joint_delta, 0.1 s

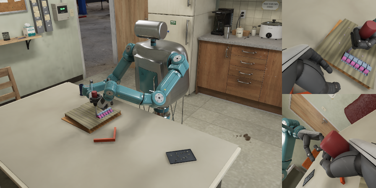R joints 32 22 -17 82 110 -71 13, 479 -76 170, -50 87 -3, 87 49 -8, 0, tips 35 65 101, 20 38 67, 5 38 65. L joints 65 13 -37 75 70 -99 34, 510 35 179, -66 -34 -68, -74 44 50, 14, tips 15 -26 124, 15 -68 125, 7 -44 74. Torso joints 267. Base. Camera 1224 1212 899, -58 -69 -43, -76 65 -3

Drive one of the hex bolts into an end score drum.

R503498501492503497497500t499502499i501508490m500508493 L500500500499500500500499t500500500i500500500m500500500 B500500500
